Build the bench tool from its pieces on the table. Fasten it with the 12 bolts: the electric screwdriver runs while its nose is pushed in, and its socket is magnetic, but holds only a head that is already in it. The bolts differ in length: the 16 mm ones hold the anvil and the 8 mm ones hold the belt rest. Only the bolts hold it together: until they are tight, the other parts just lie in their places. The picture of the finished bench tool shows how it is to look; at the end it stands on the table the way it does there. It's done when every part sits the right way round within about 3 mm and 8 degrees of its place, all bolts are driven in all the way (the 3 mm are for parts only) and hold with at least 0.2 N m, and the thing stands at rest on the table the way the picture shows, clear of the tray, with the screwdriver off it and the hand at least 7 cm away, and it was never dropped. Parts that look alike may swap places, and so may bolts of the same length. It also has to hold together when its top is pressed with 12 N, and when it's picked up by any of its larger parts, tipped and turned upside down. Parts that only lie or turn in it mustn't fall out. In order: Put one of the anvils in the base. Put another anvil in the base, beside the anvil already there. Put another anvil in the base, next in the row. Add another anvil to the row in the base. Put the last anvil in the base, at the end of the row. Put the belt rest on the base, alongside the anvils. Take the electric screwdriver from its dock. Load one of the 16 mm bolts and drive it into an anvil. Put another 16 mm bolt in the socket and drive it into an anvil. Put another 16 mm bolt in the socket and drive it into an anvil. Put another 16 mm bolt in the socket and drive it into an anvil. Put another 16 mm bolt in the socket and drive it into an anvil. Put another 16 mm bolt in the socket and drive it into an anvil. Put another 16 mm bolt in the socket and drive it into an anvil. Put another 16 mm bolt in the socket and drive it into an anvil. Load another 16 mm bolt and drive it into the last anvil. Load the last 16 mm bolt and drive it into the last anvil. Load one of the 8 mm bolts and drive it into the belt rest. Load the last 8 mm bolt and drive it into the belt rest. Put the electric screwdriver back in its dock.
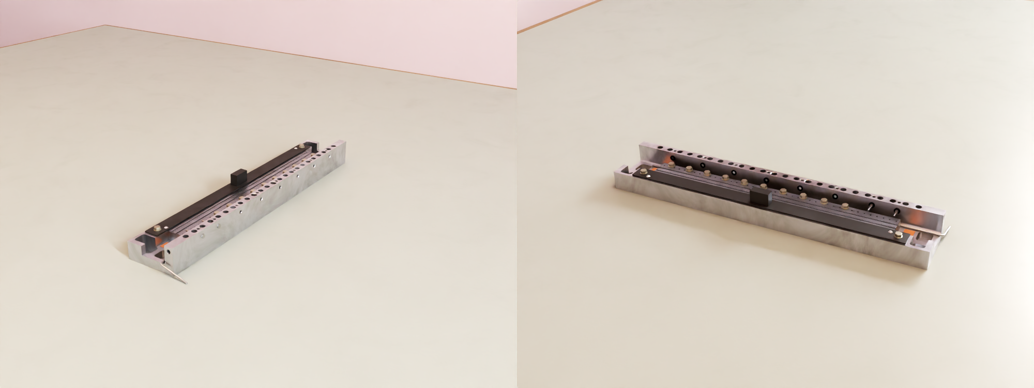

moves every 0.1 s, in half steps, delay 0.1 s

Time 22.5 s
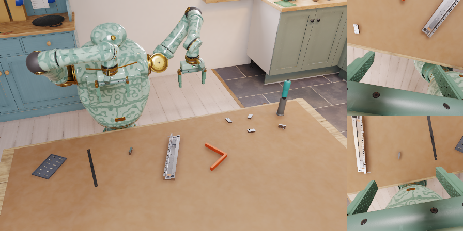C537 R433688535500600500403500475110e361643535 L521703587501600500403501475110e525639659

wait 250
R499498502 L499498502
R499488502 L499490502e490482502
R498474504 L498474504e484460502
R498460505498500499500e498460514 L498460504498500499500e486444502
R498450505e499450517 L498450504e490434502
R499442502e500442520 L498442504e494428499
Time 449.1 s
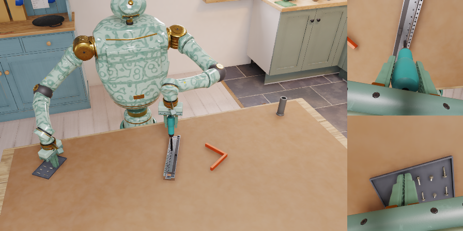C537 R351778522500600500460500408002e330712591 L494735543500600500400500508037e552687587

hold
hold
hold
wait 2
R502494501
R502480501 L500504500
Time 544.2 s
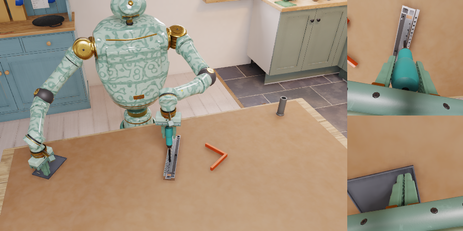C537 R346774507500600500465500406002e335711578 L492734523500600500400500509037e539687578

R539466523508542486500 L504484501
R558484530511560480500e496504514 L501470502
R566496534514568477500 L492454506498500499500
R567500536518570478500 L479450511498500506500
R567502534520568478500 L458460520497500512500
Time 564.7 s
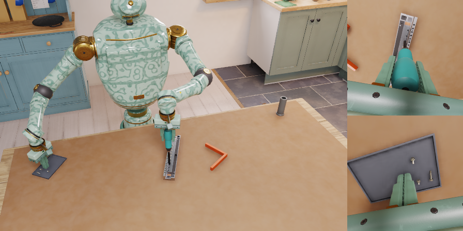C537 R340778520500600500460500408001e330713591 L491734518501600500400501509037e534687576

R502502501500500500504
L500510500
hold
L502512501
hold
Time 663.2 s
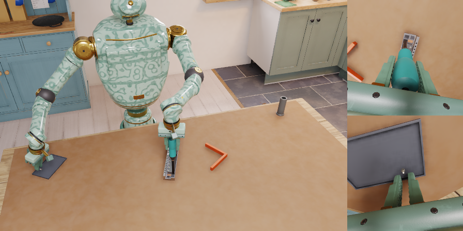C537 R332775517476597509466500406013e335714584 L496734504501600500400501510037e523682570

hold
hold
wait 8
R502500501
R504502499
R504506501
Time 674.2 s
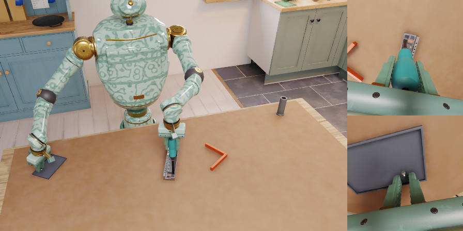C537 R333777517476597509466500406010e336715583 L496734503501600500400501510037e523682571

R500500500499500498500
R500498500498500493500
R500500500495500486500
R502500499492500481500
R502500499491500479500
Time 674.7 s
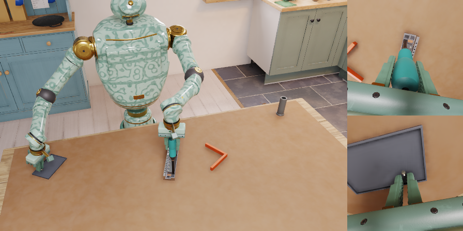C537 R333777517481598507466500406010e335715584 L496734503501600500400501510037e523682571

R502502499492500477500
R502502501493500480500
R500502500495500486500
R500502500498500493500
R502502501
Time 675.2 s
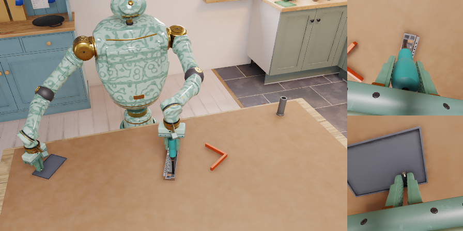C537 R334778517499600500466500406010e332714588 L496734504501600500400501510037e523682571

hold
hold
R502500501500500500503
R502500501500500500503
R500500500501500498497
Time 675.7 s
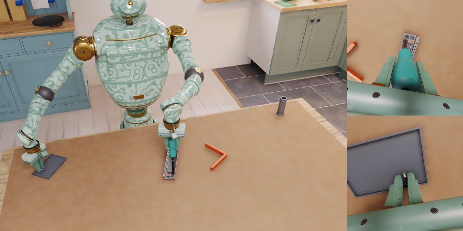C537 R334778517500600500466500406013e332714589 L496734503501600500400501510037e523682571

hold
R501500498500500500500
hold
R500500500500500500497
hold
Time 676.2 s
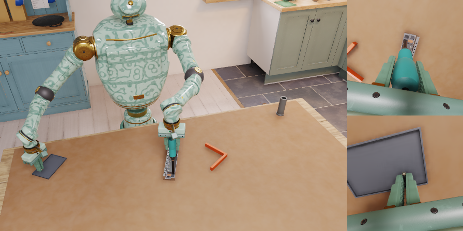C537 R334778517500600500466500406002e332714589 L496734504501600500400501510037e523682571

hold
hold
R500500500500500500497
R500500500500500500504
hold
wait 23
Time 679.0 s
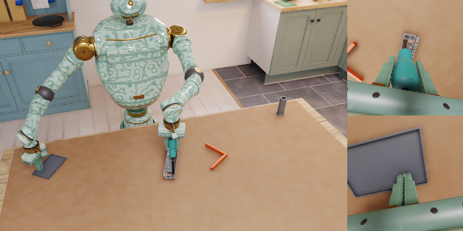C537 R334778517500600500466500406002e332714589 L496734504501600500400501510037e523682571

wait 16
R500496500 L499506502
R500486500 L499502502
R502470501 L499498502
R508458502500498500500e489490503 L501492502
R521454506501496496500 L501480502
R544464514504490486500 L502458501
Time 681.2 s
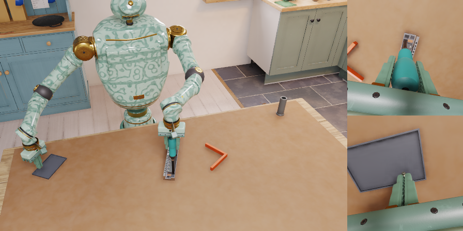C537 R334772517500600500467500406002e330712589 L496733504501600500400501510037e524682571

R565476521505486481500 L491444510499500504500
R578488525506482477500 L462454533497500510500
R588496527505480474500e510514509 L438470554496500515500
R589500530503482474500 L425484565495498519500
R589500532503482474500 L418488567496498522500e526532519
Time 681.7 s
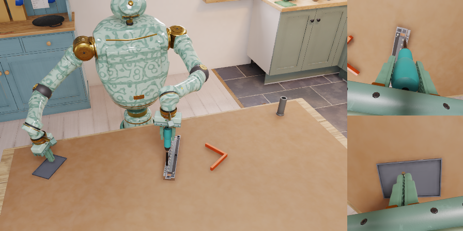C537 R352767522516599504480508402002e330712591 L489723510494600497401494510037e530680572

R589500532503482474500 L418488567496500522500
R589500530501482473500e522526512 L419486565496500522500
R587500529499482473500 L421486564496500522500
R585498529499482473500 L421488564494500523500
R587498529499482473500e528530512 L417492565494500523500
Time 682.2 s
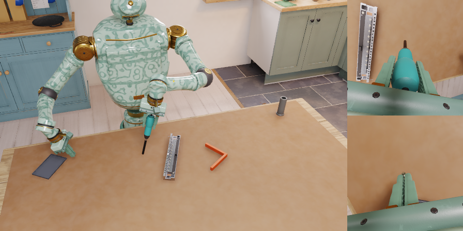C537 R376767530538592510499511401002e334718594 L467720527475596492403476510037e534687576

R589496530497484472500 L416492567496500522500
R590496528496484474500 L419490570496502522500
R588496527496484474500e540530513 L427492565494502521500e480540511
R585494529495486472500 L436504547496500515500
R578494527495488474500 L449514528499500512500
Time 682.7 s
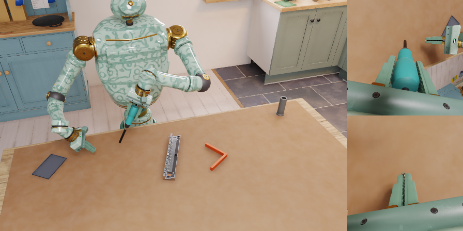C537 R400766537557580515517506402002e343726597 L446718544456589487410458512037e532696579

R559496520497490481500 L468516512
R538498512497494489500 L486514505499500502500
R517498507 L498508501
hold
R499498502501500498500
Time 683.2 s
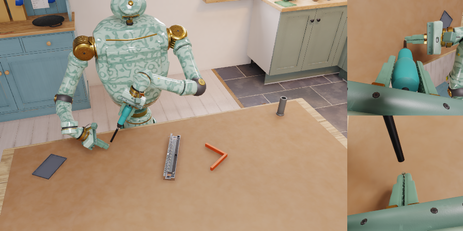C537 R414765542568572517525500403002e349731600 L438722548452587486412453512037e527702580

hold
hold
hold
hold
hold
R500500500
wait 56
L499498502
L495506503
L490514506
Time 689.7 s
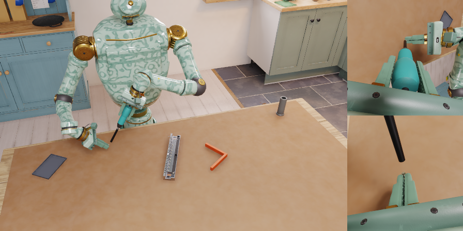C537 R414765542568571518525500403002e349731600 L438722548452587486412453512037e527702580

L489516503
L489512501
L493508502
R500498500 L496506501
L496504499
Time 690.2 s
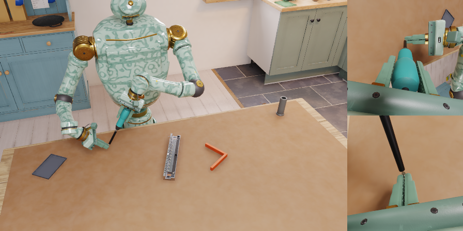C537 R414765542568571518525500403002e349731600 L436726548452587486412453512037e525704581

R499498502 L496504499
R499498502 L494504498
L494508498
L494508498
L494508500
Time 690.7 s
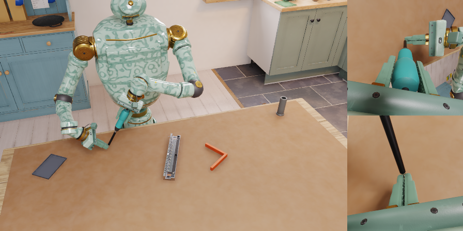C537 R413766542567572517525500403002e349731600 L434728548452587487412453512037e524705581

hold
hold
L500504500
L501504498
L499504498
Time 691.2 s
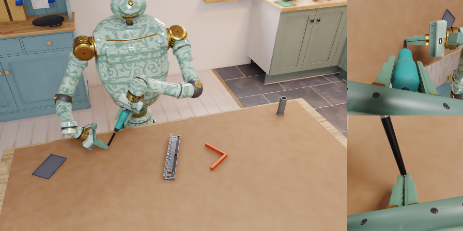C537 R413766542567572517525500403002e349731600 L434729548452587486412453512037e524706581

hold
L498502499
L498500501
L499498502
L501496502
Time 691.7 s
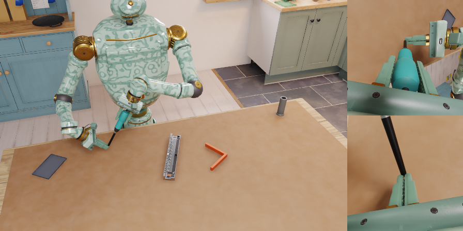C537 R413766542567572517525500403002e349731600 L434729547452587487412454512037e523705581

L501494502
hold
L499496502
hold
hold
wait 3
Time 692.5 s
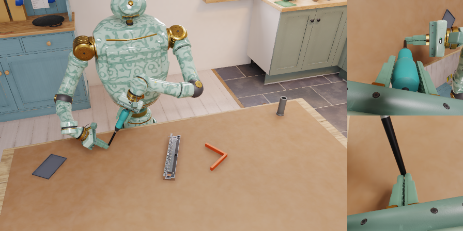C537 R413765542568571518525500403002e349731600 L434728548452587486412454512037e524705581

L500496500
hold
L500496500
L500496500
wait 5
L502496501
hold
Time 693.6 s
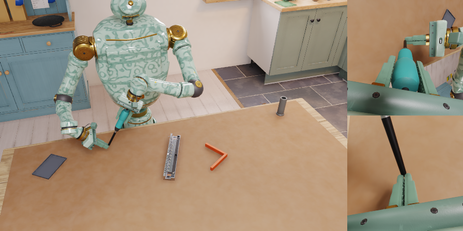C537 R414765542568571518525500403002e349731600 L434728548452587487412454512037e524705581

hold
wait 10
R499500502499500502514
R499502502499500502509e506504500
L501498502
hold
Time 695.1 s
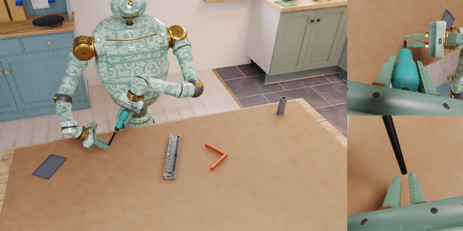C537 R413765542568571518525500403014e350731600 L435727548452587486412453512037e524705581

R500498500
R496492499 L503492503
R490484499 L509482504
R492478500 L527474507501500498500e519486499
R502474501501502502500 L548474513502500492500
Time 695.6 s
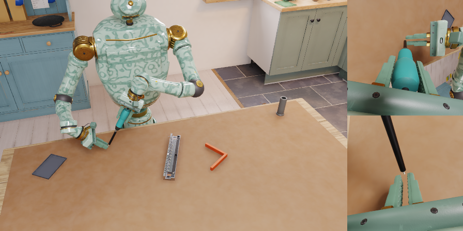C537 R412764542568572517525500403011e349730599 L436726548452587486412453512037e525704581

R507476498508512517500 L571480521504500486500
R503480497515528537500 L595488525505500481500
R498482493516538548500e481476456 L606496528506500477500e571458515
R496484493514542549500 L604498528507500475500
R494484492510546548500 L603498525507502475500
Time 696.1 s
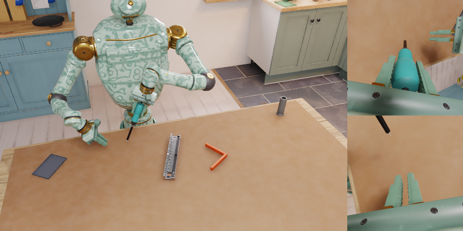C537 R413758541552584513506512401011e344726592 L456722553465593489407466511037e540695583

R492484490508548550500 L605496526507500475500e563456529
R492484490504548547500 L608494529506500477500
R492482490500550546500 L612492530509500475500
R494484492498544539500e520474439 L612494530509500475500
R494488492495532528500 L608498529507500475500
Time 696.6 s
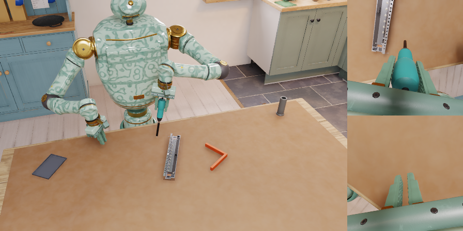C537 R411754538514599503457509410011e344716574 L485721561486599495401487509037e558683591

R497492495496520515500 L583514522505500481500e536490543
L546530512503500490500
L519536507
L505526503501500498500
L501514502
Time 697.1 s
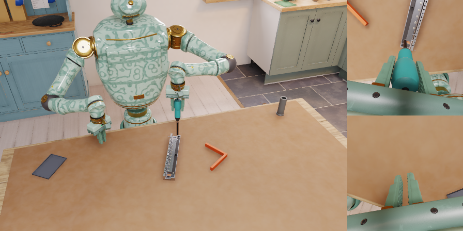C537 R410752537500600499442500418011e347713568 L503727565499600499400499509037e566682601

hold
hold
hold
hold
hold
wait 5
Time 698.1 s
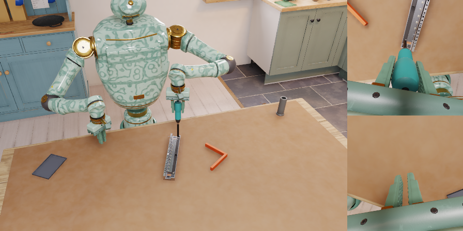C537 R410752537501600499442500418011e347713568 L503729565500600499400500509037e566683601

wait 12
L499498502
L501500504
L502502509
L502504509
L503504505
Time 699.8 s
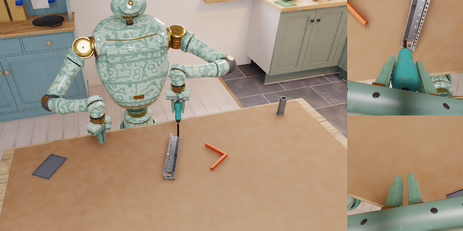C537 R410752537501600499442500418011e347713568 L503730566500600499400500509037e566683602

L501502502
L499502502
L498502499
L498502499
L499502502
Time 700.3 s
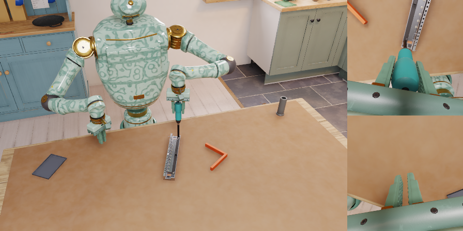C537 R410752537501600499442500418011e347713568 L503731566500600499400500509037e566684603

L499502502
L499502502
hold
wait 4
L498498501
L498502501
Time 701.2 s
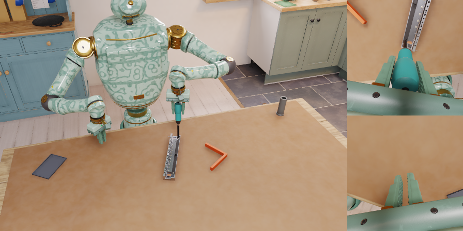C537 R410752537501600499442500418011e347713568 L503732567500600499400500509037e566685603

L499508502
L499510502
L499512502
L500510500
L500508500
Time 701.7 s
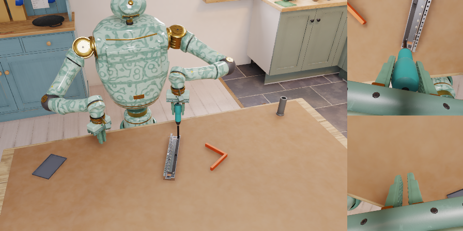C537 R410752537501600499442500418011e347713568 L503734567500600498400500509037e566686603

L500508500
hold
hold
hold
L501510502
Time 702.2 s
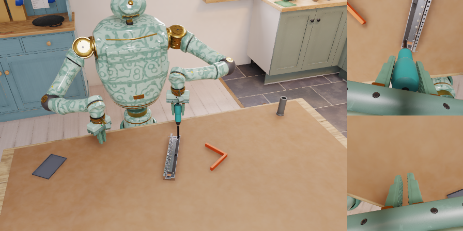C537 R410752537501600499442500418011e347714568 L503734567500600499400500509037e566686603

hold
L502510501
hold
hold
L500512500
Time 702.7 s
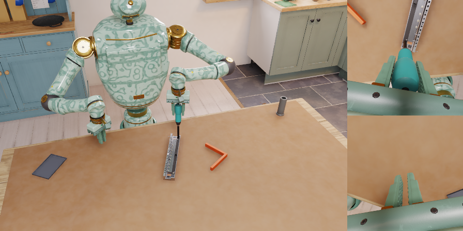C537 R410752537501600499442500418011e347714568 L503734567500600499400500509037e566686604

hold
R500500500
L502512501
hold
hold
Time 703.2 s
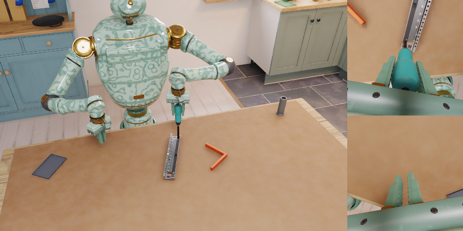C537 R410752537501600499442500418011e347714569 L503734566500600499400500509037e566686603

hold
hold
hold
hold
hold
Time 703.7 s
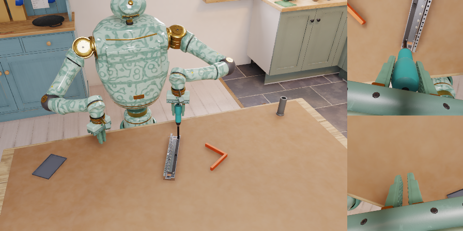C537 R410752537501600499442500418011e347714569 L503734566500600499400500509037e566687604

hold
hold
hold
hold
hold
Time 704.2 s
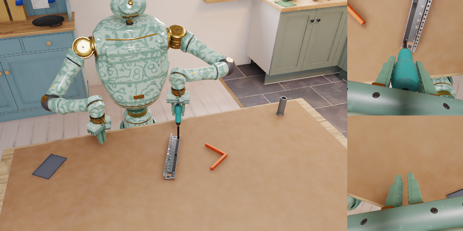C537 R410752537501600499442500418011e347714569 L503735567500600499400500509037e566687604

hold
hold
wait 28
L499506502
L499502502
L500496500
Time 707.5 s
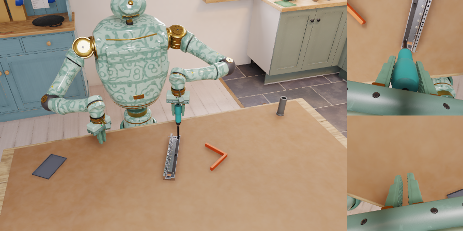C537 R410752537501600499442500418011e347714569 L503734567500600499400500509037e566687604

L500492500
L501480502
L501460504
L501450504e503472490
L500458500
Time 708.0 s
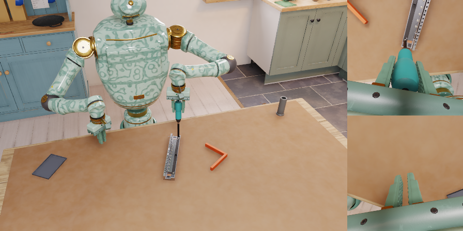C537 R410752537501600499442500418011e347713568 L504728567500600499400500509037e567683603

L501472498
L501484498
hold
L499498502
hold
hold
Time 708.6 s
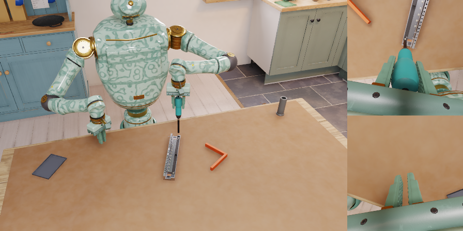C537 R410752537501600499442500418011e347714568 L504724567500600499400500509037e567679601

B500505500
B500514500
B500525499
B500535499
B500543499
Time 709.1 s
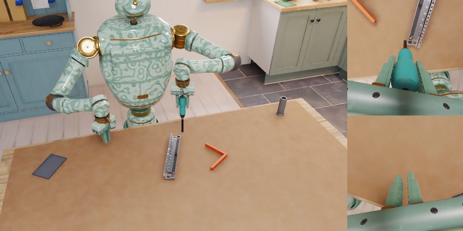C537 R417752539501600500442500418011e352714570 L511724569500600499400500509037e573679603

B500549499
B500552499
B500553499
B500551499
B500546499
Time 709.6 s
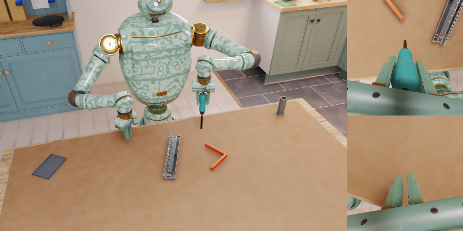C537 R444752546501600499442500419011e377714577 L537724575500600499400500510037e598679609

B500538499
B500529499
L496496499500500498500 B500518499
hold
hold
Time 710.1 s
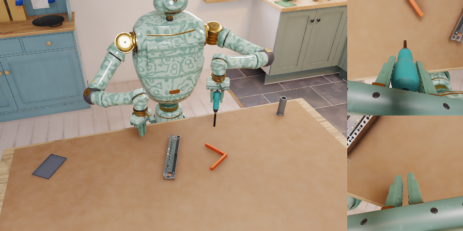C537 R459752550500600499442500419011e395714582 L553724579500600499400500510037e615679613

hold
L500498502
hold
hold
hold
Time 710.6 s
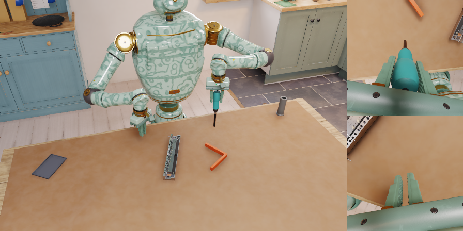C537 R458752550501600499442500419011e395714582 L552724579500600499401500510037e615679613

hold
hold
hold
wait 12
L507490504
L524474510
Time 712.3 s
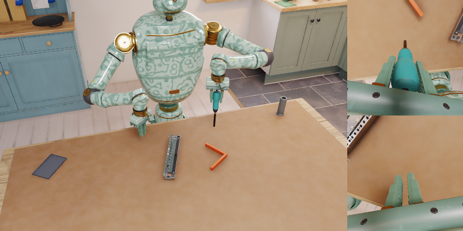C537 R458752550501600499442500419011e395714582 L552724579500600499401501510037e615679613

L545454518
L563436527
L576432534
L584438536
L590450537
